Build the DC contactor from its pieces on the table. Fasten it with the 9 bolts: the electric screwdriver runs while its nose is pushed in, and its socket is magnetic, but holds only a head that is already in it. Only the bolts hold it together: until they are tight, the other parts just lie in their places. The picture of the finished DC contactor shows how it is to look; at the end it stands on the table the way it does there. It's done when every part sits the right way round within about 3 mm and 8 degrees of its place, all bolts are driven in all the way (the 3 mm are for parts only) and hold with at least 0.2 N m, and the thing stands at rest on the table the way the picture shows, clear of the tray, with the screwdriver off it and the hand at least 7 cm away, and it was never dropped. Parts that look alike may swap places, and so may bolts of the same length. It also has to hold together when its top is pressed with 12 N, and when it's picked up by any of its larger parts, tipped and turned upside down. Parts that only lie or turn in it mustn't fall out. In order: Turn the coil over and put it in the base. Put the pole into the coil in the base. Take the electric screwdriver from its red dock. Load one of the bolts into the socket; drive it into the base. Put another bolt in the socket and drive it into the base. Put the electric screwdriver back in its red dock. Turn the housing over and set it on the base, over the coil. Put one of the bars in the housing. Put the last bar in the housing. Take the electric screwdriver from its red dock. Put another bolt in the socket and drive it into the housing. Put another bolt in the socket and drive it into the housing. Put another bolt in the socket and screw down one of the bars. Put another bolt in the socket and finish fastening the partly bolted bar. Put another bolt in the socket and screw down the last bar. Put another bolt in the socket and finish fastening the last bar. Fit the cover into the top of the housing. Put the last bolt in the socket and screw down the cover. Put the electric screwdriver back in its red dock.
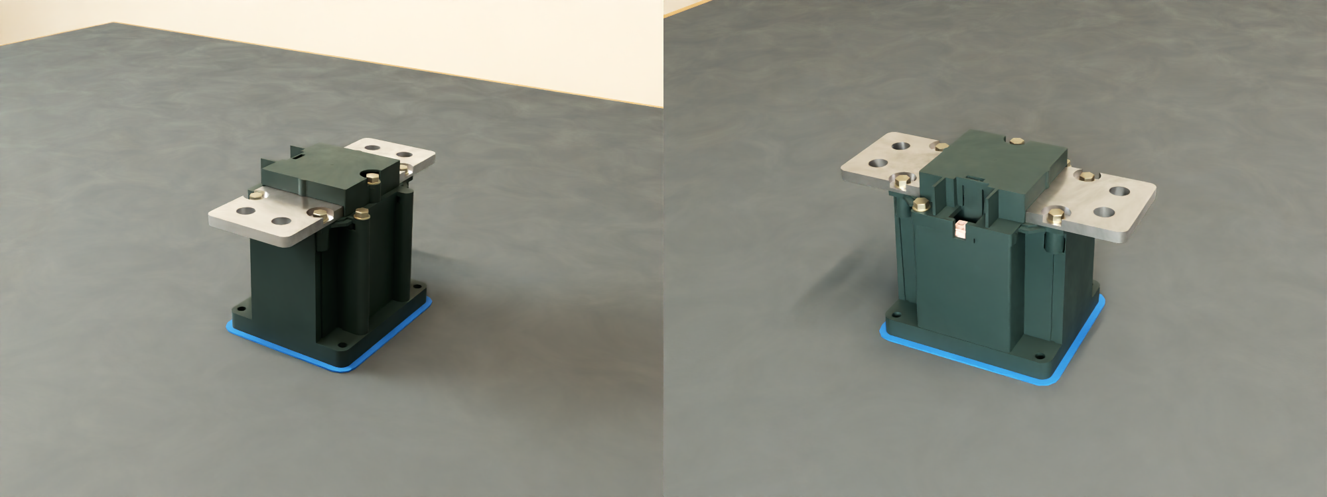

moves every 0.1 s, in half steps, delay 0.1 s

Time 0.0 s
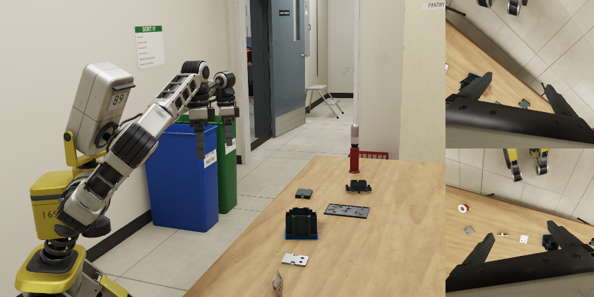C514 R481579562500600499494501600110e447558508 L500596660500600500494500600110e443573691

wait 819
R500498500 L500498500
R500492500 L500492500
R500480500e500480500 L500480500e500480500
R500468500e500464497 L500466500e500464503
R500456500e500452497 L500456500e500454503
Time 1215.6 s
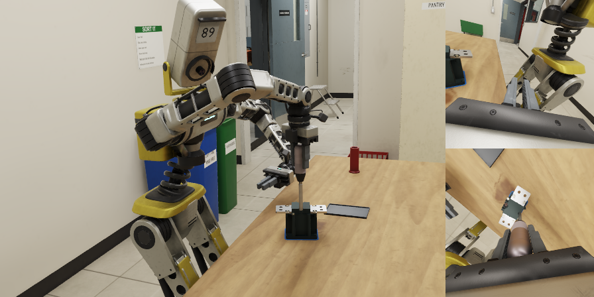C514 R554604597501600501558500418034e507531545 L527639655430515430429500571013e533585738

R499484501 L518484505501498499540
R500472508 L539472510507490496540
R501460518503500500500 L559460514512484492540
R504474540507498496500 L574452516515480489513
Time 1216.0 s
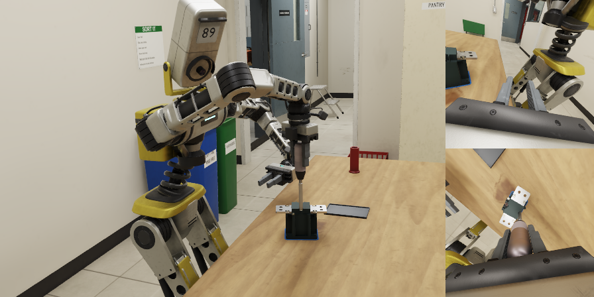C514 R554601598501600501558500418034e506530546 L532636656433517428427499568045e533581739

R507498564513494494500 L586450517516478488500
R509520584519490491500 L588450517516476488500
R510532597522488488500e525520531 L587452515516476488500
R510542600525490486500 L577456511515478489500
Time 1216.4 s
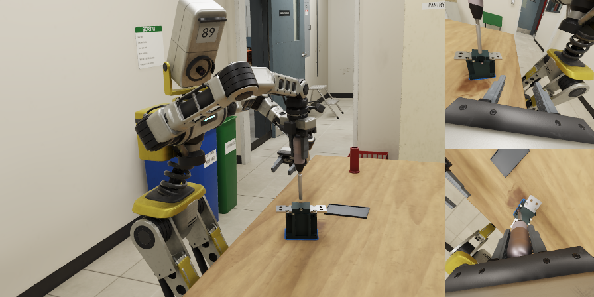C514 R556600611505599510561505421034e509531550 L549625660447531421417499556058e532569742

R510546600525490486500 L566464504510480491500
R510548597525488486500 L550476495507486493500
R510546591523490484500 L532486487
R508540577519492488500 L511498479501498499500
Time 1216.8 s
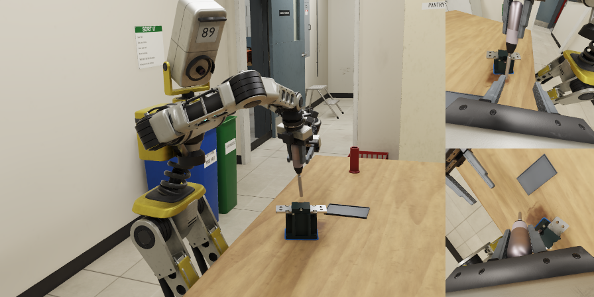C514 R558610632513595528568512428034e515538557 L563618661460541418410500544058e531564742

R506534563513494491500 L495508477
R505524544509496492500 L490510480
R503516527 L489510483
R502508511
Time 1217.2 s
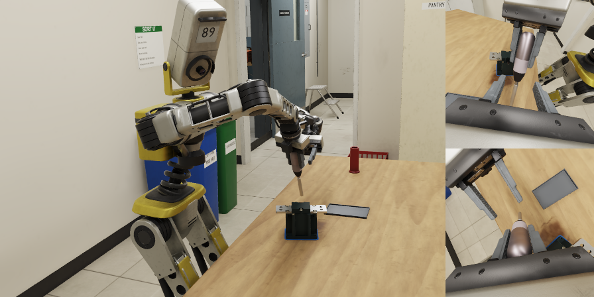C514 R559617646519590538573514433034e518544564 L564618657461542418410501543058e532567742

hold
L500500500
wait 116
L499502499
L496506490
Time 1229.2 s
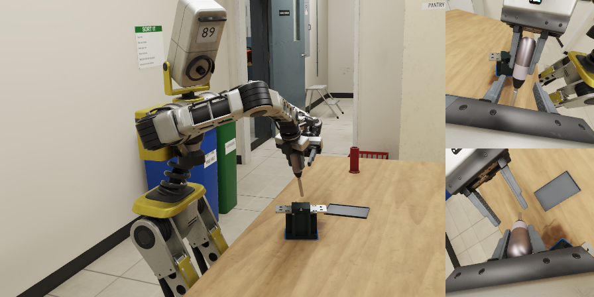C514 R559619647519590539573514433034e519545565 L563619655461542418410501543058e532568741

L491510481
L488512475
L486512472
L487512474
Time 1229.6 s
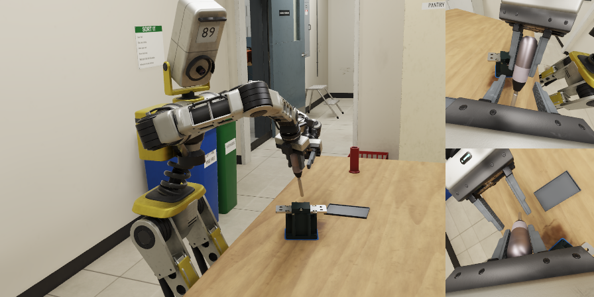C514 R559619647519590539573514433034e519545565 L562621652461542418410501543058e533570741

L488512478
L491510481
L492508485
L496504490
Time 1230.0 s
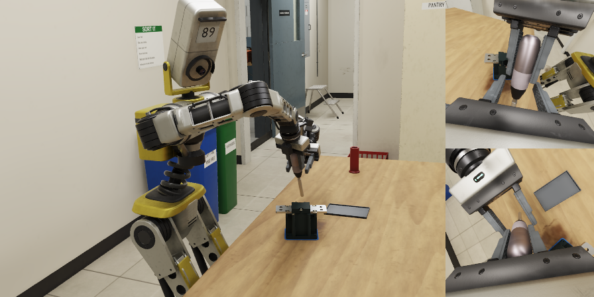C514 R559619647519590539573514433034e519545565 L559623647461542418410500543058e534573740

hold
hold
L500500500500500500464
hold
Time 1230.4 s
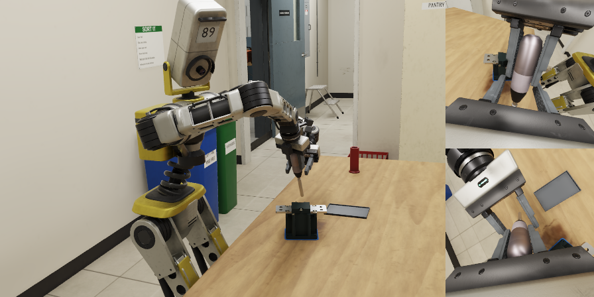C514 R559619647519590539573514433034e519545565 L559624645461542418410500543058e534574740

hold
L500500503
hold
hold
L500500500
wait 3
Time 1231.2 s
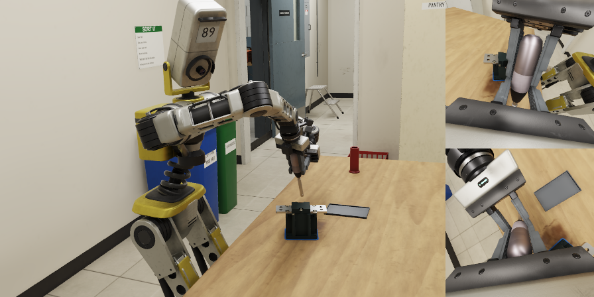C514 R559619647519590539573514433034e519545565 L559624646461542418410500543035e534574740

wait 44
R500500500500500500519
hold
hold
hold
R499498499
R496488496
